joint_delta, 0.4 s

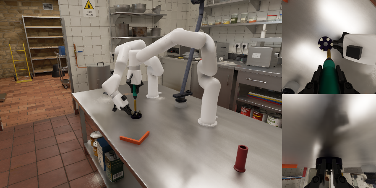R joints 2 32 17 115 38 57 43, 455 -66 35, -42 54 -73, -79 -61 0, 16. L joints 27 11 22 110 -4 60 86, 407 -51 199, 0 -1 -100, 58 -82 1, 33. Camera 1022 1076 584, -48 -82 -31, -86 51 -2

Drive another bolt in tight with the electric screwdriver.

R500500500500500501500484 L500505499504499496501467
